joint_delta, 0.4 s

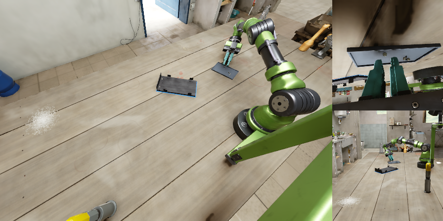R joints 26 73 -30 47 -26 151 124, 378 -224 32, -42 61 -67, -82 -57 0, 14. Camera 37 463 531, 43 -28 -85, -55 -84 0

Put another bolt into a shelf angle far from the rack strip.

R567544638410319615464500
